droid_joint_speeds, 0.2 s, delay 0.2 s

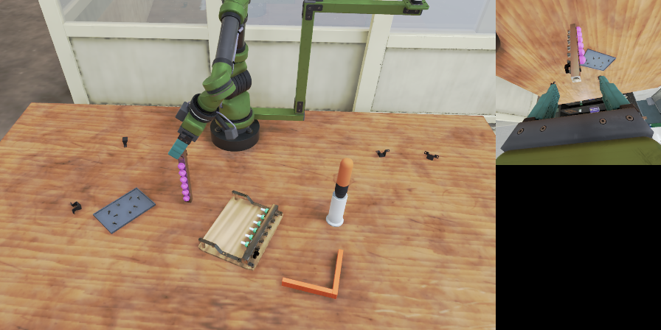R joints -48 7 -51 112 -52 86 82, 314 -109 225, -12 -51 -85, 98 -18 -4, 76. Camera 1109 109 884, -74 -4 -68, -6 100 0

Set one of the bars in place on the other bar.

[0.16, 0.65, 0.22, 0.24, 0.19, -0.61, 0.67, 0.19]
